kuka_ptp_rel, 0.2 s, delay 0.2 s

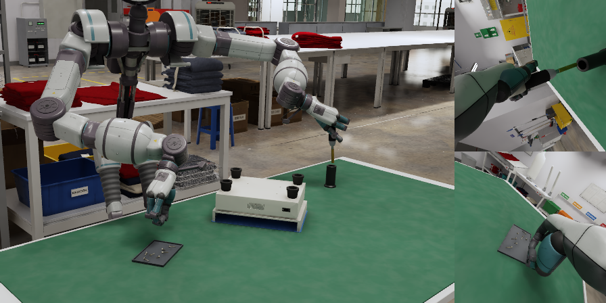R joints 77 31 -76 85 13 -94 102, 830 -206 57, 15 -16 -98, 64 -73 22, 0, tips 24 50 133, 28 66 135, 9 55 84. L joints 77 80 -77 114 9 -91 29, 590 672 247, -19 89 -41, -98 -17 7, 0, tips 83 -118 98, 32 -62 105, 7 -58 95. Torso joints 500. Base. Camera 2296 -790 715, -84 47 -26, 48 88 3

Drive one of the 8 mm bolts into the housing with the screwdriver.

R: PTP_REL {A1 0.98, A2 1.14, A3 -3.62, A4 3.12, A5 -4.23, A6 1.14, A7 -2.51}
R: GRIP(0.6)
L: PTP_REL {A1 2.96, A2 -2.77, A3 -1.07, A4 0.97, A5 2.26, A6 -1.11, A7 -3.51}
